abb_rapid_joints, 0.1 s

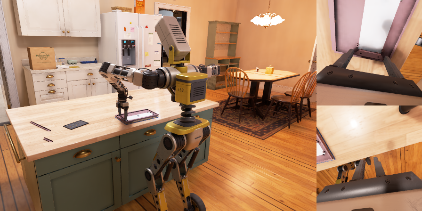R joints 81 76 -89 119 -96 84 48, 361 -324 139, 0 0 -100, -9 -100 0, 27. L joints 99 25 -132 89 -79 52 -37, 464 155 41, 0 0 -100, -100 7 0, 89. Torso joints 401. Base. Camera -900 961 620, 73 -62 -30, -64 -77 2
T_ROB_R: MoveAbsJ [80.6,76.2,-89.3,119.2,-96.0,83.8,48.3], vmax, fine, tool0;
T_ROB_R: g_MoveTo 27.0;
T_ROB_L: MoveAbsJ [98.8,25.4,-132.4,89.1,-79.1,52.2,-37.0], vmax, fine, tool0;
T_ROB_L: g_MoveTo 89.2;
Set_torso [401.5];
Set_base [0.0,0.0,0.0];

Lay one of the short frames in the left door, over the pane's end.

T_ROB_R: MoveAbsJ [79.3,76.0,-89.5,118.8,-97.0,82.6,48.4], vmax, fine, tool0;
T_ROB_L: MoveAbsJ [94.6,26.6,-128.9,87.8,-83.2,53.7,-36.4], vmax, fine, tool0;
T_ROB_L: g_MoveTo 84.0;
Set_torso [410.6];
